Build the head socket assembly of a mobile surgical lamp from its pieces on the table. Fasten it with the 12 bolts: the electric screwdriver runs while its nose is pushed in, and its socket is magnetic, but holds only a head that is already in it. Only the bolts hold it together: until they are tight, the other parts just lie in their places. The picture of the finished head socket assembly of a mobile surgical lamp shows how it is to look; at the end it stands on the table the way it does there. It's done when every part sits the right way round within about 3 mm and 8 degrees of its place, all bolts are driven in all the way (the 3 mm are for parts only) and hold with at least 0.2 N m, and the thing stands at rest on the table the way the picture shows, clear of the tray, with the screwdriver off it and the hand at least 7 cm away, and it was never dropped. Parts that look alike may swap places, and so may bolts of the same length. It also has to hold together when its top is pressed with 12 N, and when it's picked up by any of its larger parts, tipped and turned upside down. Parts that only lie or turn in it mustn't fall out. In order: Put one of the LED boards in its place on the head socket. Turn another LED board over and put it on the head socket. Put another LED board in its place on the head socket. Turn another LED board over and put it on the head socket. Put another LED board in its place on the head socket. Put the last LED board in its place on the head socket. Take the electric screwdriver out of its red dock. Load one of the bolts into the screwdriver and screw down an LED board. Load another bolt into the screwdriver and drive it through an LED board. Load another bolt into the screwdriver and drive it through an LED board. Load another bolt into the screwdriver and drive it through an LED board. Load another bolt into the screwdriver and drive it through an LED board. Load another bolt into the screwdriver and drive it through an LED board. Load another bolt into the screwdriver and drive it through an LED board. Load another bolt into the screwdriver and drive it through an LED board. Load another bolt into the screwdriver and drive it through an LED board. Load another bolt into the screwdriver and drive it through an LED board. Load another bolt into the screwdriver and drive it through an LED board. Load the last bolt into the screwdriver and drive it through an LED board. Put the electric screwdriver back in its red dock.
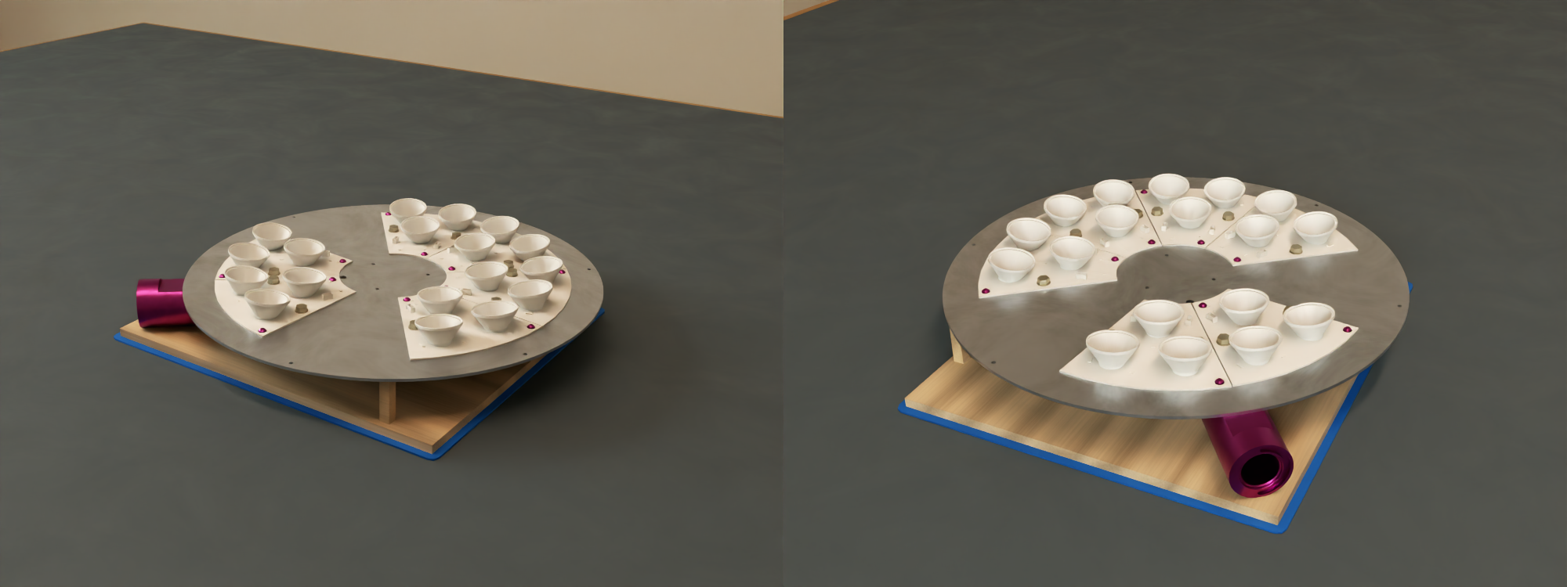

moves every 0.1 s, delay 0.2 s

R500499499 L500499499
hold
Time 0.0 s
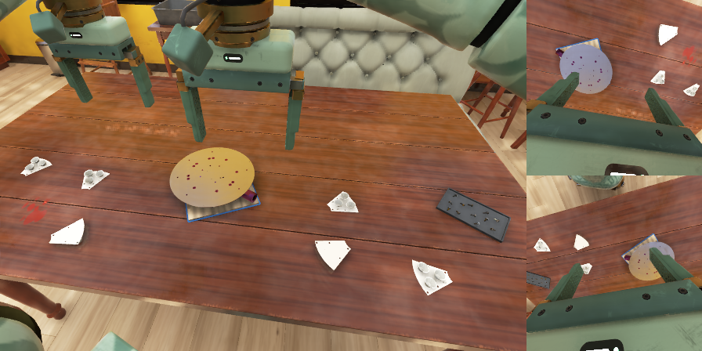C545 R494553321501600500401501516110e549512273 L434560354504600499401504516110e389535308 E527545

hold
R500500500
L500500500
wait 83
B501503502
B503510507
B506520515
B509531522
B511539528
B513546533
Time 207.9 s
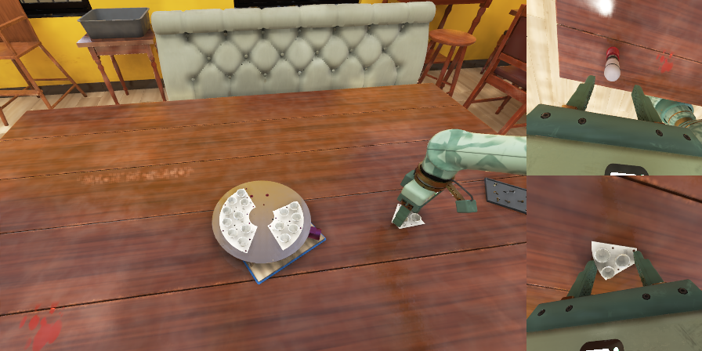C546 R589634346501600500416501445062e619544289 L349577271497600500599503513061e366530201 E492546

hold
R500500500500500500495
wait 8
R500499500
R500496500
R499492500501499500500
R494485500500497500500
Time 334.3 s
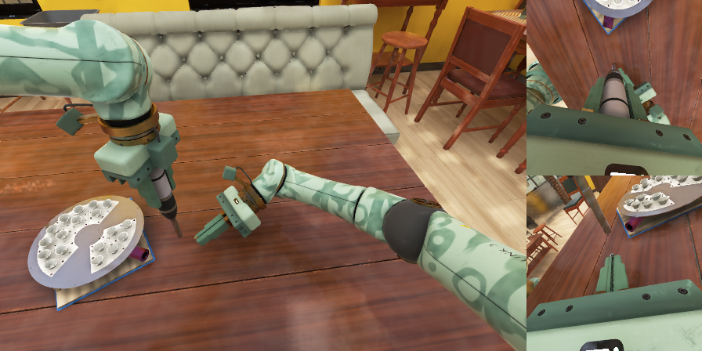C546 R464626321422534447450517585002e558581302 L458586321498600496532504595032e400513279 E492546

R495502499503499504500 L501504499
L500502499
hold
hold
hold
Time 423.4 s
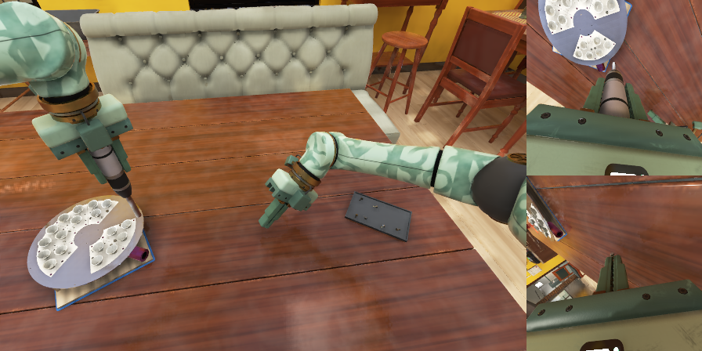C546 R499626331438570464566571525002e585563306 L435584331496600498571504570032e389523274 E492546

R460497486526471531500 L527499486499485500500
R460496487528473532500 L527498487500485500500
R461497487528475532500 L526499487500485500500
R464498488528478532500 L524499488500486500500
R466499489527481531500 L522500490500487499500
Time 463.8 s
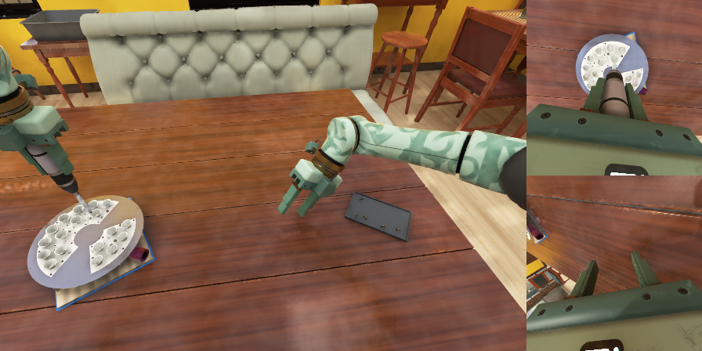C546 R521625340452583473582554521056e592556306 L399590340497600500600503502032e382539268 E492546

R554501519495544477500 L498501501
R554501518497545478500
R549502516500542480500 L500499499
R543505515501537484500
R532508511501527488500
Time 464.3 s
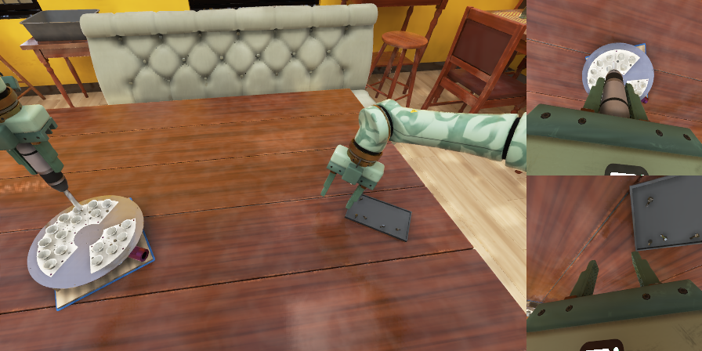C546 R548625351478597490582513444056e601548303 L393591342497600500599503512032e382539269 E492546

R520510507501518492500
R510510503501509495500e497501502
R504508501501503498500 Le500496500
R500504500
hold
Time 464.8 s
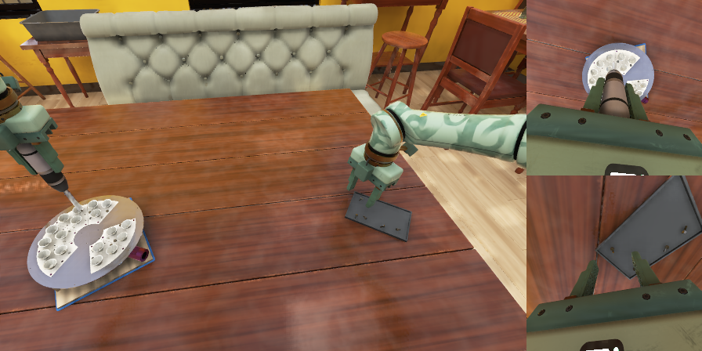C546 R562630356495600498550501413056e602547303 L393591342497600500599503512032e382539269 E492546

R500500499
hold
hold
hold
hold
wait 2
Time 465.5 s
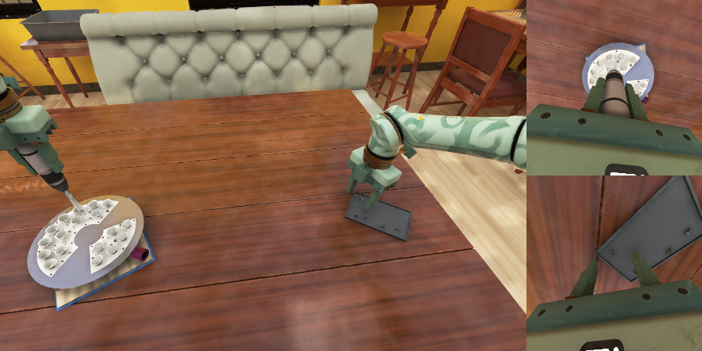C546 R562631357495600498550501413056e601548303 L393592342497600500599503512032e382539269 E492546

hold
hold
hold
hold
hold
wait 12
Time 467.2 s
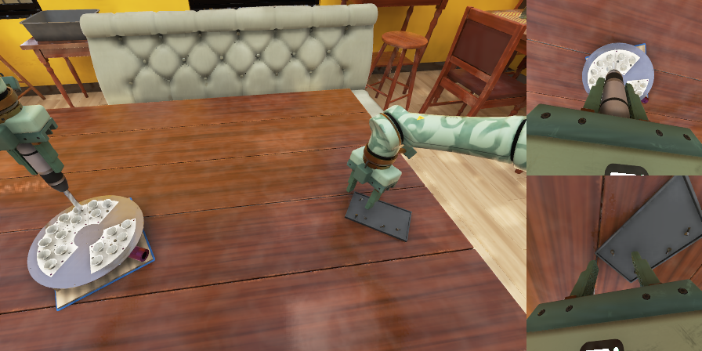C546 R562631356495600498550501413056e601548303 L393592342497600500599503512032e382539269 E492546

hold
hold
hold
hold
hold
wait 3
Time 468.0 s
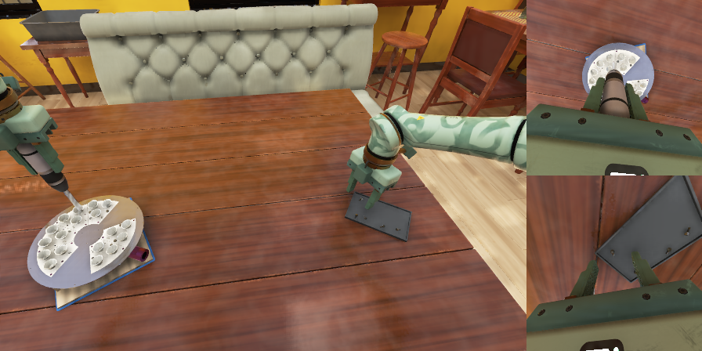C546 R562631356495600498550501413056e601548303 L393592342497600500599503512032e382539269 E492546

hold
hold
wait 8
L500500499
L501503499500499500500
L501505499
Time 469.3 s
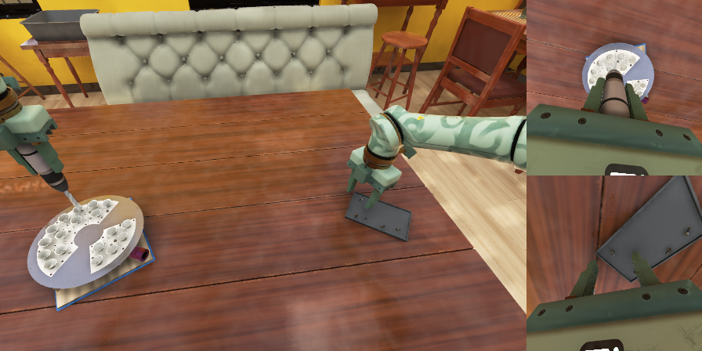C546 R562631357495600498550501413056e601548303 L393592342497600500599503512032e382539269 E492546

L500505499
L500504499
L500502499
L500501499
L501499499
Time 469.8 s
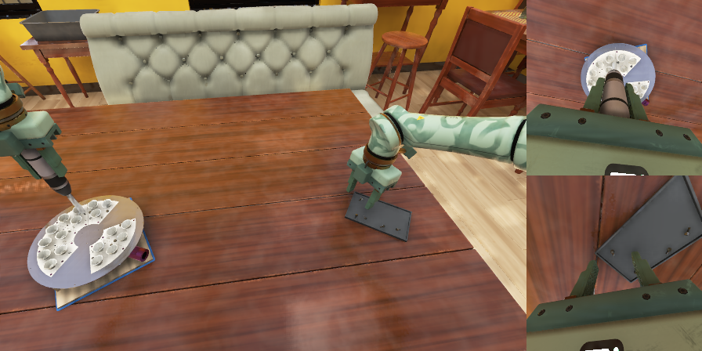C546 R562631356495600498550501413056e601548303 L393595342497600500599503513032e382540269 E492546

hold
L500498501
hold
L498499499
L499498498501500500500
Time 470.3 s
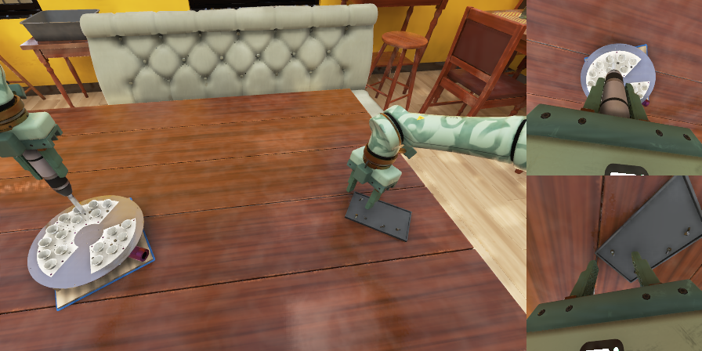C546 R562631357495600498550501413056e601548303 L393595342497600500599503513032e383540269 E492546

R500499499500500500460 L501498497
R501499499500500500460 L502498498
R501500500500500500460 L502499500
R502500501500500500483
R503501501 L500499500
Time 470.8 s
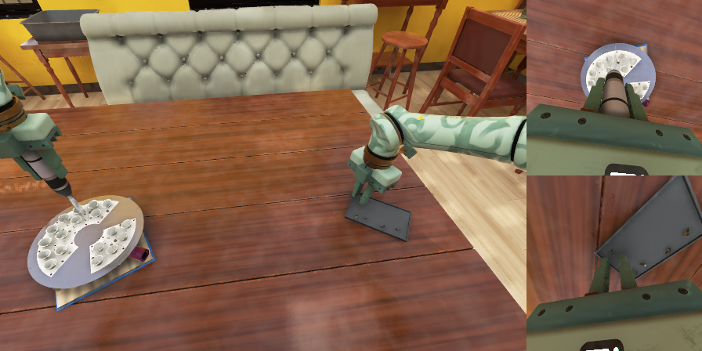C546 R562631357495600498550501413000e601548303 L393595342496600501599503513032e382541269 E492546

R504501501 L499499499
R504501501
R503501501
R502501501
R501501500
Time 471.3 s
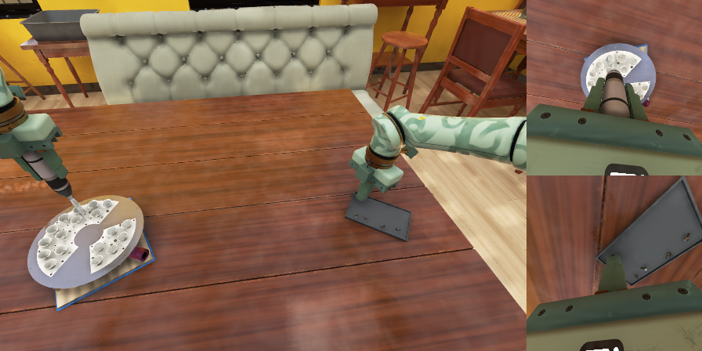C546 R564632357495600498550501413000e601548303 L393596342497600500599503513032e382541269 E492546

R501502499
R502502500
R505501501
R507501501
R507501501
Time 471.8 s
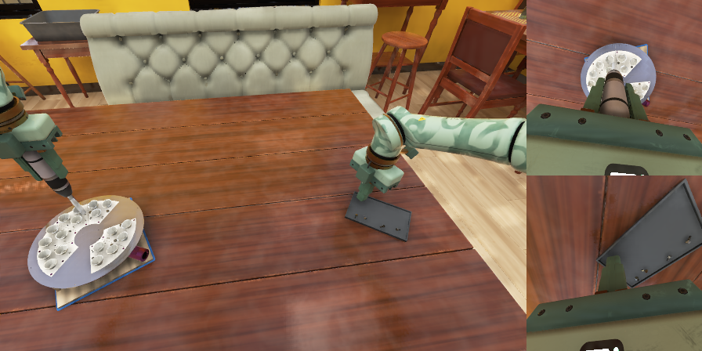C546 R565633358495600498550501413000e601549303 L393596342497600501599503513032e382541269 E492546

R506501501
L500498500
R502500499
R501498499
R499496499
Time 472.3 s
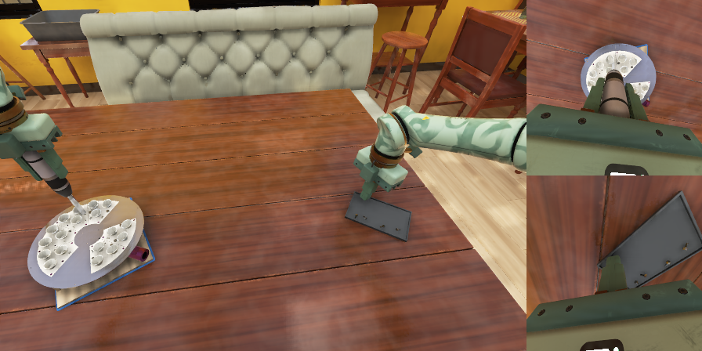C546 R567633359495600498550501413000e602549303 L393596342497600500599503513032e382541269 E492546

R495495497500500500540
R493496495500500500540
R493498495500500500540
R495499496500500500525
hold
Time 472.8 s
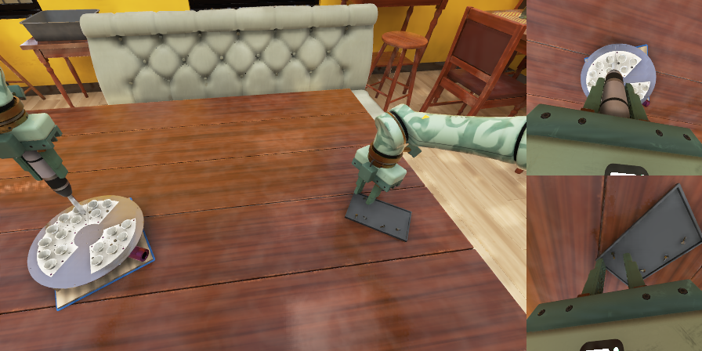C546 R565631357495600498550501413040e602548302 L393596342497600500599503513032e382541269 E492546

hold
hold
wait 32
R500499500500500500460
R500499500500500500460
R500500500500501500465
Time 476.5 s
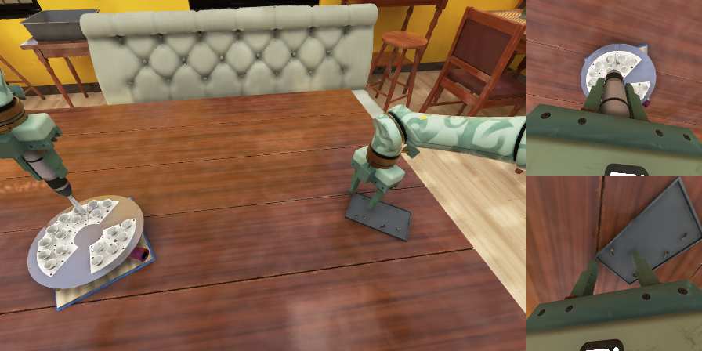C546 R564631357495600498550501413051e602548302 L393596342497600500599503513032e382541269 E492546

R501501499500502500500
R501501499
R501502499501502500500
R500503500
R500503500500501500500
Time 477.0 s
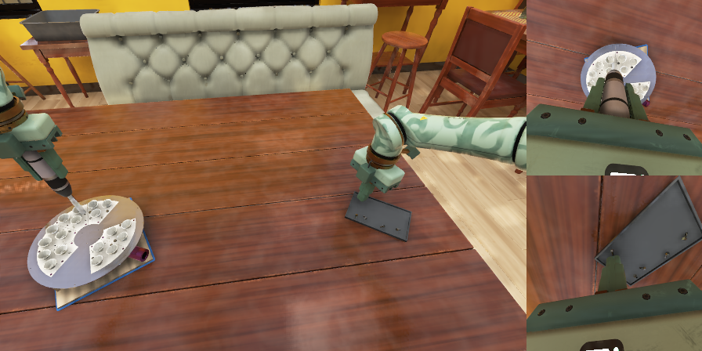C546 R564632357495600498548501412000e602548302 L393596342497600500599503513032e382541269 E492546

hold
R501499499
R501496499
R501495500
R501496500
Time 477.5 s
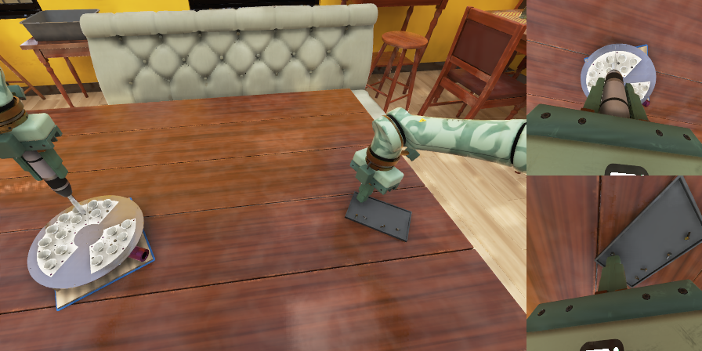C546 R564633357495600498546501411000e602549302 L393596342497600500599503513032e382541269 E492546

R501497499 L501500499
R501498499500500500540 L501501499
R500499500500500500540 L500502499
R500499500500500500540 L500503499
R500500499500500500525 L500504499
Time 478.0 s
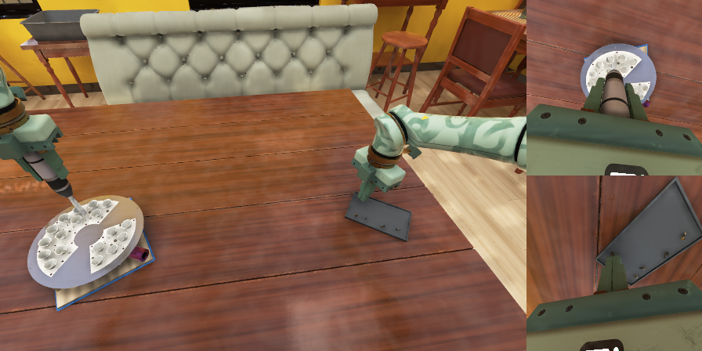C546 R565631357495600498546501411016e602548302 L393596342497600501599503513032e382541269 E492546

L499504499
L500504499
R500499500
L501503500
hold
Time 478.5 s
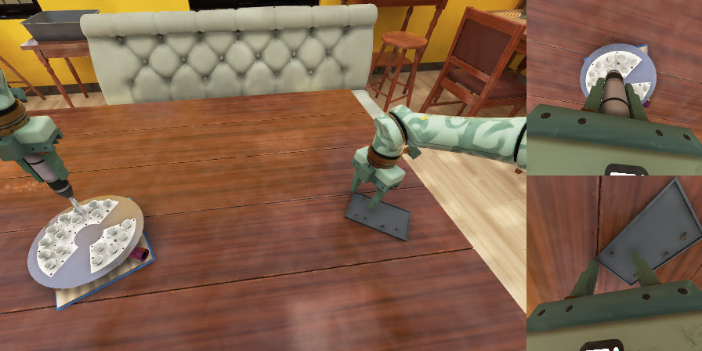C546 R565632357495600498546501411056e602548302 L393597342496600501599503513032e382541269 E492546

L500503500
hold
hold
L500504499
hold
